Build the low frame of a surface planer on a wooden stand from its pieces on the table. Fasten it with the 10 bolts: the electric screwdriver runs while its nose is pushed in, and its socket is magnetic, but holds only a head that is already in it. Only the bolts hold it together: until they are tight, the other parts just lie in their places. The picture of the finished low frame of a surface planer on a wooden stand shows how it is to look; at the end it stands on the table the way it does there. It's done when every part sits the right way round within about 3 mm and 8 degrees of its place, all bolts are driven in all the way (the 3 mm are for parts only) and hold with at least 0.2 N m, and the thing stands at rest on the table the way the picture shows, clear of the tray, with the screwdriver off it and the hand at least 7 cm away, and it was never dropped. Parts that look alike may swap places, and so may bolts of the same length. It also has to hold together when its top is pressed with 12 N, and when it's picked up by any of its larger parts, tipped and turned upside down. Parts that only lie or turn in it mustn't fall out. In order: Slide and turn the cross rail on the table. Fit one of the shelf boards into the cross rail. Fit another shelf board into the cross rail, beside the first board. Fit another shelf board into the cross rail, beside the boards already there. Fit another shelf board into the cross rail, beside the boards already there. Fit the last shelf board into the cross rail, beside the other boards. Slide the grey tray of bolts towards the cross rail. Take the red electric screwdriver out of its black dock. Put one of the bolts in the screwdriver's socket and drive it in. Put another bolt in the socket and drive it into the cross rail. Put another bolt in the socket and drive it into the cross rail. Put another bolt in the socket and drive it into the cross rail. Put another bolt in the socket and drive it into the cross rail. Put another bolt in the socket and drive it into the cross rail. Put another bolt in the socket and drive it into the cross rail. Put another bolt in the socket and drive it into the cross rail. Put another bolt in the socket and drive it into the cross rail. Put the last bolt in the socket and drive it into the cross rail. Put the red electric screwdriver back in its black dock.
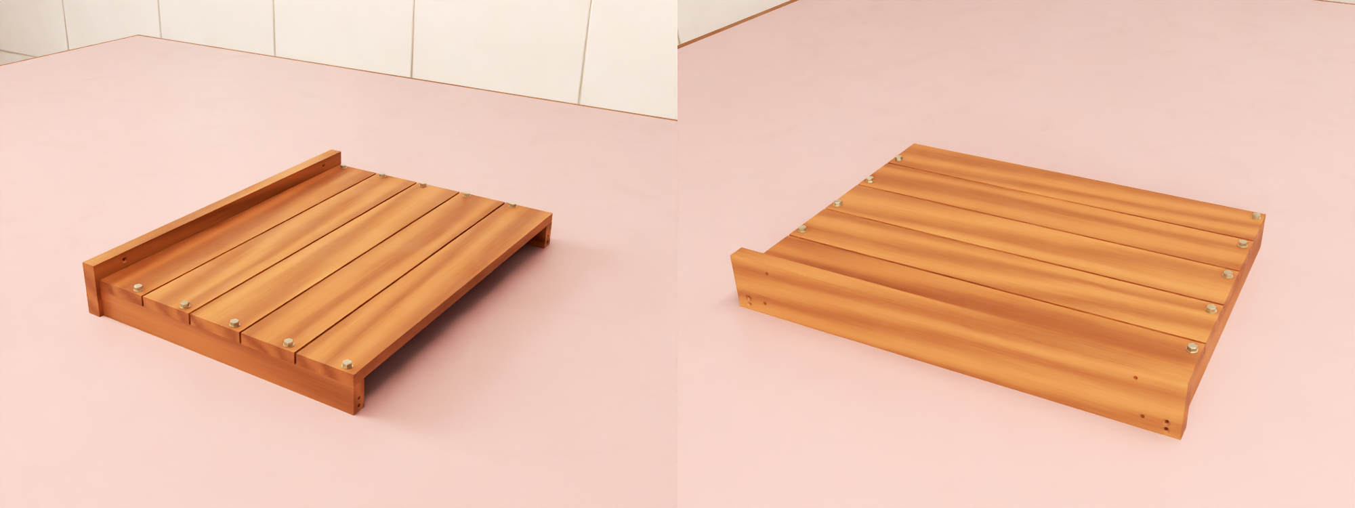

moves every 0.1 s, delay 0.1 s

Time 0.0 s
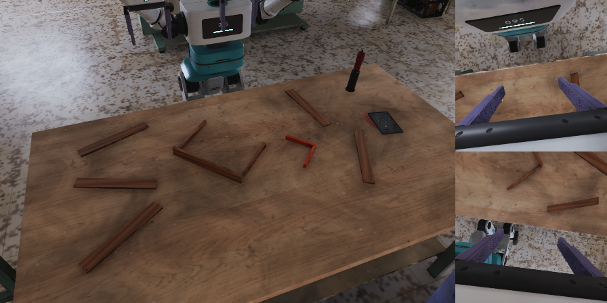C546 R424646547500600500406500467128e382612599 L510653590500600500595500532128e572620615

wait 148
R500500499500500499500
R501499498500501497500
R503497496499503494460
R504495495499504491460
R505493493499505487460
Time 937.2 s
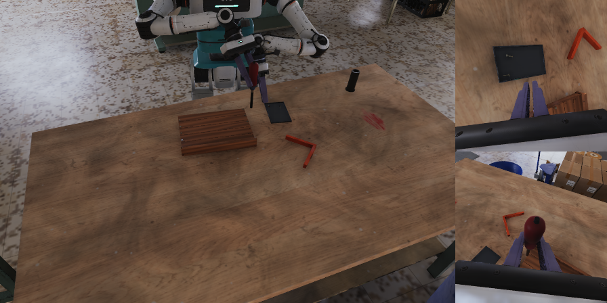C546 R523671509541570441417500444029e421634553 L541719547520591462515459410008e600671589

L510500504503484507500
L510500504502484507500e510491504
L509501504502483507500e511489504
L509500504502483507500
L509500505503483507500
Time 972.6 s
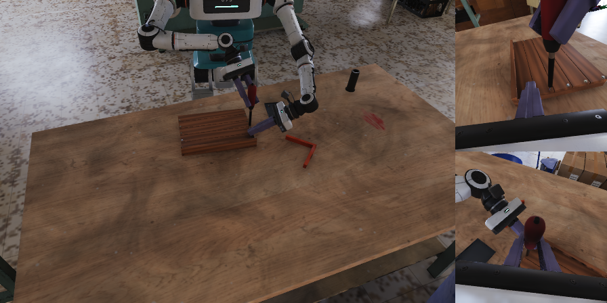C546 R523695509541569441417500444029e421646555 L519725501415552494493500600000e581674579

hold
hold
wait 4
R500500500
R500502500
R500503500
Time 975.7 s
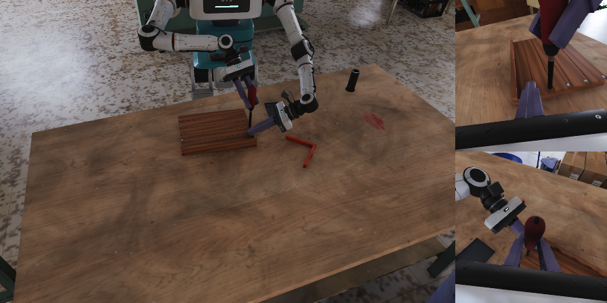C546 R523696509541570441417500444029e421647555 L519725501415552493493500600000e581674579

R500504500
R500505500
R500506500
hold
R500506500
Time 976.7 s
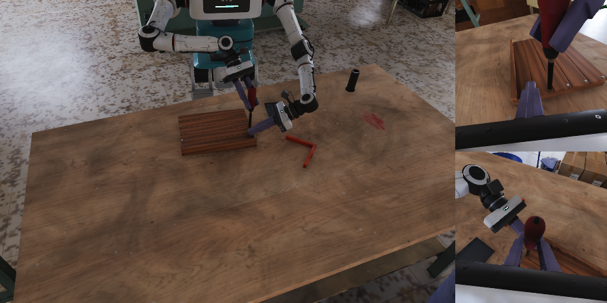C546 R523697509541569440417500444029e421647555 L519725501415552493493500600000e581674579

hold
hold
hold
hold
hold
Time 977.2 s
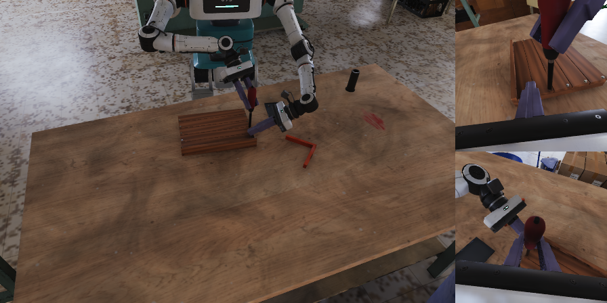C546 R523698509541569440417500444029e421648555 L519725501415552493493500600000e581674579

R500507500
hold
hold
R500507499
hold
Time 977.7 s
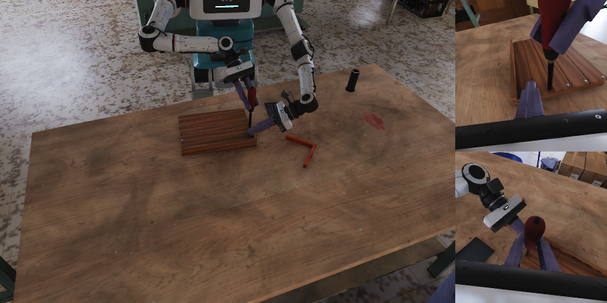C546 R523698509541569440417500444029e421648555 L519725501415552493493500600000e581674579

hold
R500507500
hold
hold
hold
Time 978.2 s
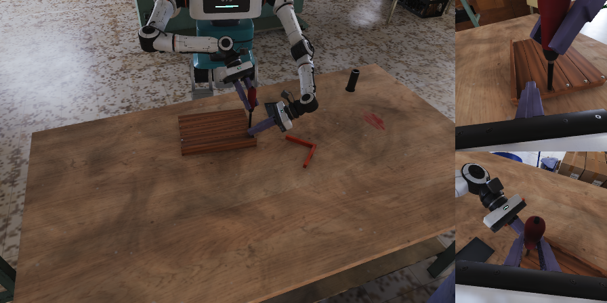C546 R523698509541569440417500444029e421648555 L519725501415552493493500600000e581674579

hold
R500507500
hold
hold
hold
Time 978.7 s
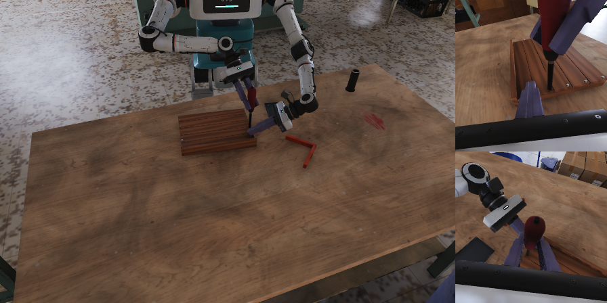C546 R523698509541569440417500444029e421648555 L519725501415552493493500600000e581674579

hold
R500507500
hold
hold
R500507499
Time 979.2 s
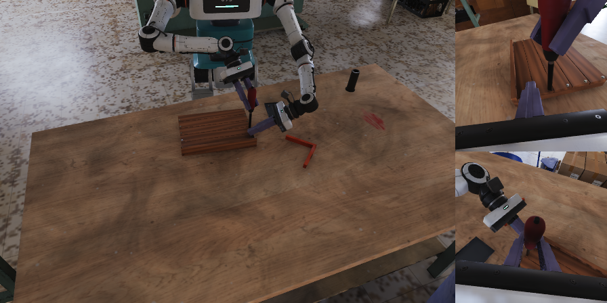C546 R523698509541569440417500444029e421648555 L519725501415552493493500600000e581674579

hold
hold
R500507500
hold
hold
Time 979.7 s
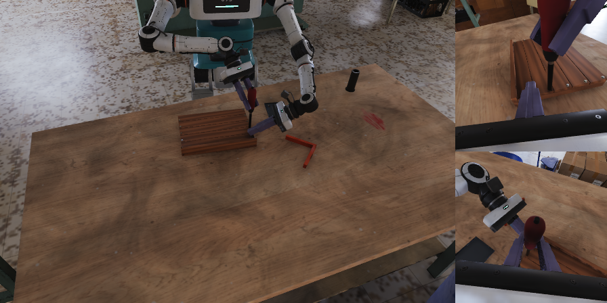C546 R523698509541569441417500444029e421648555 L519725501415552493493500600000e581674579

hold
hold
hold
hold
R500507500
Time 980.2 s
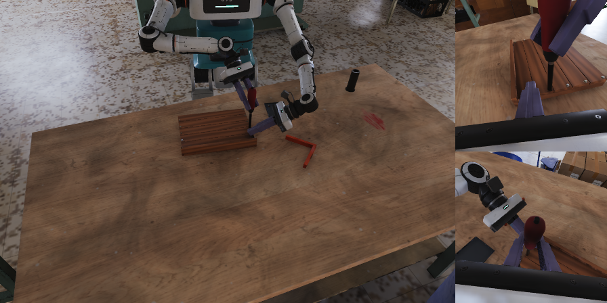C546 R523699509541569440417500444029e421648555 L519725501415552493493500600000e581674579

hold
hold
hold
hold
R500507500
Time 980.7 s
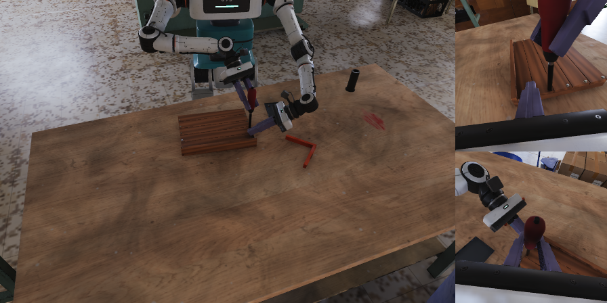C546 R523699509541569440417500444029e421648555 L519725501415552493493500600000e581674579

hold
hold
hold
R500507500
hold
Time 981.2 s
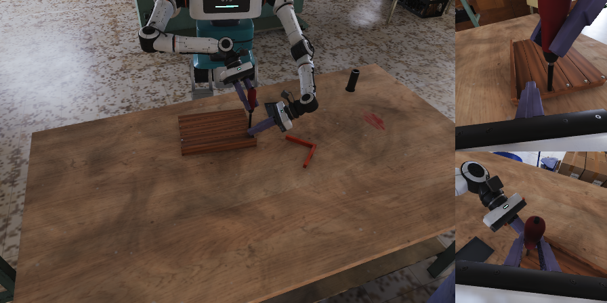C546 R523699509541569440417500444029e421648555 L519725501415552493493500600000e581674579

hold
hold
hold
hold
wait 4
Re502477496
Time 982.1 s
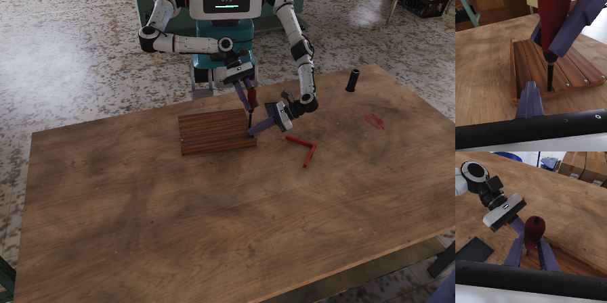C546 R523699509541569440417500444029e421648555 L519725501415552493493500600000e581674579

hold
hold
R500507500
hold
hold
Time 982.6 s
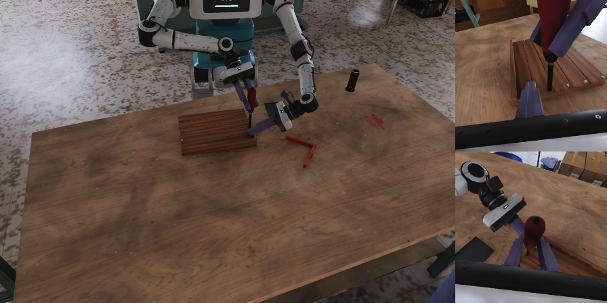C546 R523699509541569440417500444029e421642554 L519725501415552493493500600000e580674579

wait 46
R500506500
R500504500
R500502500
R500498500
R500493500
R500486501
R499477501 L501500500
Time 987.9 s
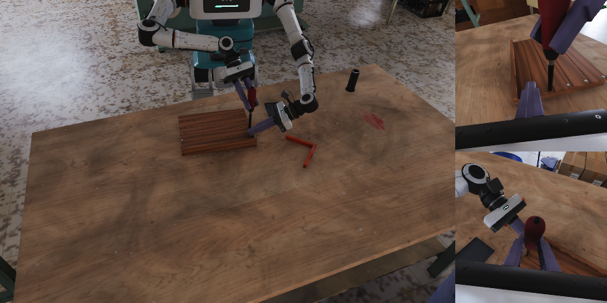C546 R523698509541570441417500444029e421641554 L519725501415552494493500600000e580674579

R499476500 L501498500
R499480499 L502494500
R500484500 L504488500
R501489500 L505485500
R501495500 L505485500
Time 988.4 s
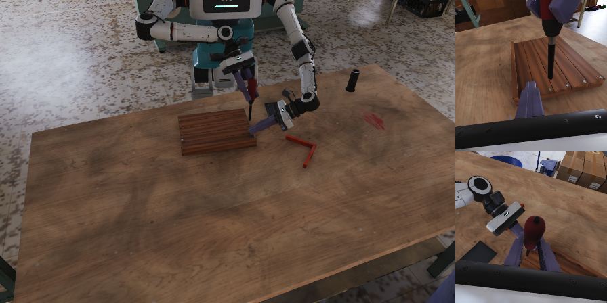C546 R523687509541570441417500444029e420635554 L520722501415552494493500600000e582673579

L504487501
L503490502
L502495502
L500498501
hold
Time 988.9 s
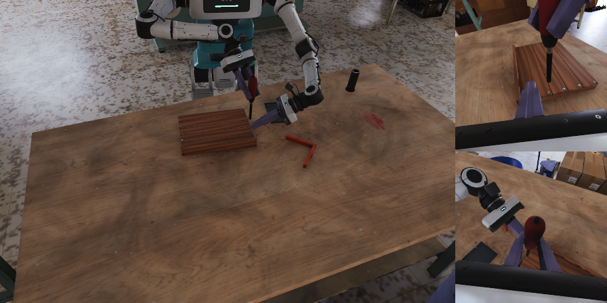C546 R523686509541570441417500444029e421634554 L523716501415552493492500600000e586672580

hold
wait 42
L500500501499501499500
L501500502497502499500
L502500504495504498500
L503501507493506496500
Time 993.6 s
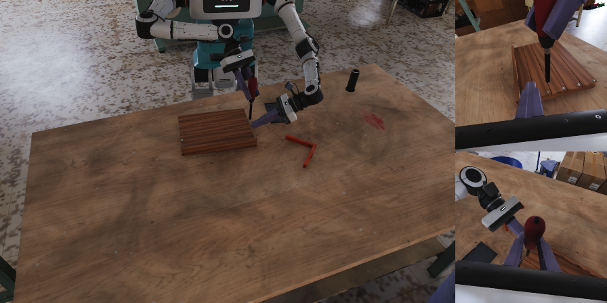C546 R523686509541570441417500444029e421634554 L523716502415553494495503600000e586673580

L503501509491509495500
L504501511489511494500e510497503
L504501511488511493500
L505501511488511493500
L504502511488512493500
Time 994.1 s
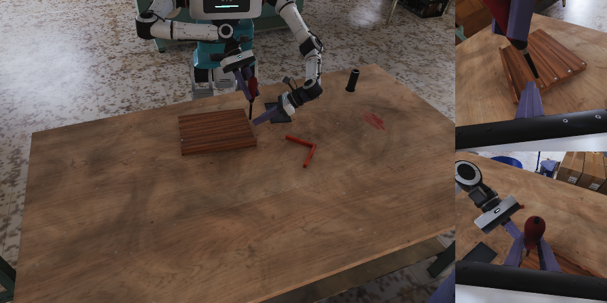C546 R523686509541570441417500444029e421634554 L525717507421561497514523596000e591672583

L504502511488513493500
L504502511489513494500
L504502510489512494500
L503501510489513494500
L503500511489514493500
